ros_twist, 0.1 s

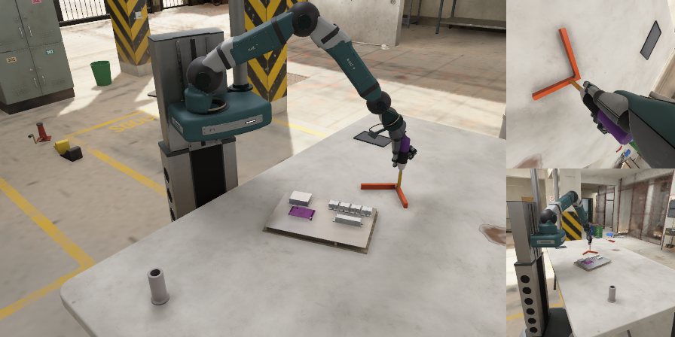R 418 585 146, 80 28 -52, -59 52 -62, 0, tips 72 92 78, 22 52 87, 5 44 73. Base. Camera 1314 -433 815, -80 37 -48, 44 90 -4

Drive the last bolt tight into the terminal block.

twist: {linear: {x: 0.000, y: 0.002, z: -0.004}, angular: {x: 0.00, y: 0.00, z: 0.00}}
gripper: {position: 0.000}
thumb: {thumb_x: 0.000, thumb_y: 0.000, thumb_z: 0.000}
index: {index_x: 0.000, index_y: 0.000, index_z: 0.000}
middle: {middle_x: 0.000, middle_y: 0.000, middle_z: 0.000}
cmd_vel: {linear: {x: 0.000, y: 0.000}, angular: {z: 0.00}}
